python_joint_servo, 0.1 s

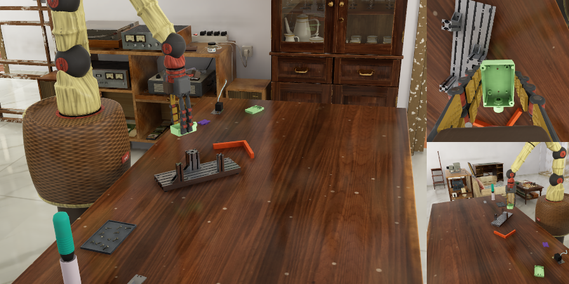R joints 10 0 32 111 1 35 113, 466 -73 174, 2 1 -100, -83 56 -1, 50. Torso joints 198. Base. Camera 1055 -1627 809, -27 88 -39, 96 27 -4
arm.servo_j([0.178, -0.001, 0.564, 1.940, 0.021, 0.619, 1.973])
arm.gripper.move(0.050)
torso.move(0.198)
base.move(0.000, 0.000, 0.000)

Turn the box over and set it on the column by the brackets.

arm.servo_j([0.295, 0.022, 0.591, 1.942, 0.007, 0.571, 1.988])
arm.gripper.move(0.044)
